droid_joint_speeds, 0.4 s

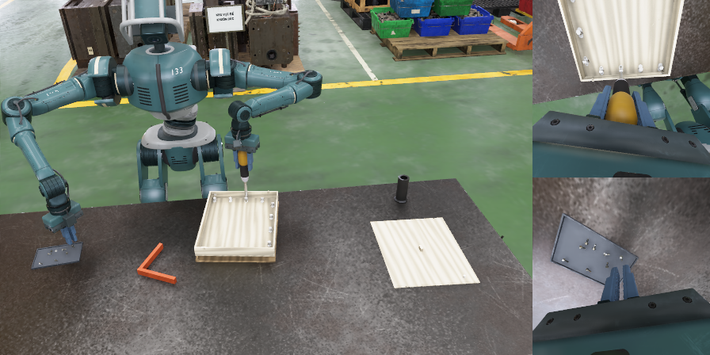R joints 92 49 -124 86 -86 59 165, 484 -316 47, -1 0 -100, -78 63 1, 8. L joints 75 75 -82 136 -97 88 37, 309 268 172, -1 0 -100, -41 -91 1, 36. Torso joints 399. Base. Camera 1708 281 1035, -84 4 -55, 7 100 -4

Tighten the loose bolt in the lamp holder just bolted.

[0.00, 0.01, 0.00, 0.01, 0.00, 0.00, 0.00, 0.92, 0.04, 0.02, 0.05, 0.04, 0.06, 0.05, 0.10, 1.00, 0.000, 0.000, 0.000, 0.000]
